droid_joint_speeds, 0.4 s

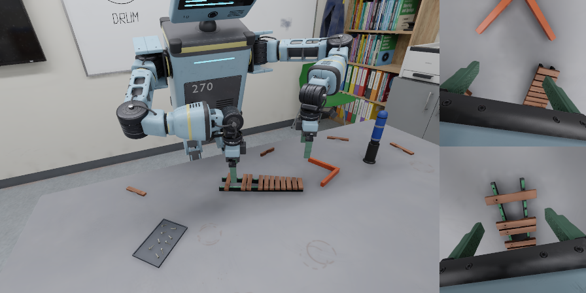R joints 91 20 -89 100 73 -86 14, 428 -37 83, -4 3 -100, -91 41 5, 105. L joints 117 50 -114 111 86 -70 121, 451 250 122, 0 -1 -100, 87 -50 0, 110. Torso joints 450. Base. Camera 1098 -285 585, -84 25 -49, 32 95 -7

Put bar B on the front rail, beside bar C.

[0.02, 0.78, 0.11, 0.62, 0.26, 0.13, -0.74, 0.04, 0.00, 0.00, 0.00, 0.00, 0.00, 0.00, 0.00, 0.00, -0.001, 0.000, 0.000, 0.000]
